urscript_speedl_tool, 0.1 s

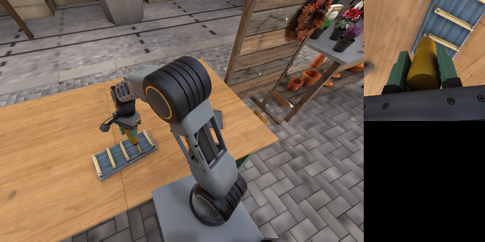R -232 552 360, -10 96 -25, -93 0 37, 36. Base. Camera 774, 0 79 61, 100 0 0

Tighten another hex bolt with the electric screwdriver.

speedl(in_tool([-0.002, 0.000, 0.008, 0.00, 0.00, 0.00]), a=5)
rq_move(185)
set_base([0.000, 0.000, 0.00])
